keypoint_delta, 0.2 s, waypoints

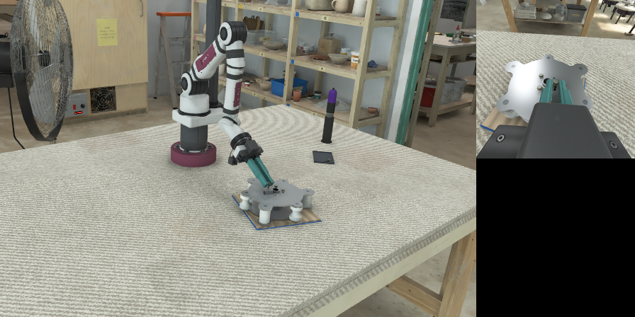R 119 574 1251, 50 50 -71, -82 0 -57, 11. Camera 1419, 2 37 93, 100 -6 0

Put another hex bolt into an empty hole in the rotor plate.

R501505500496501498504501503
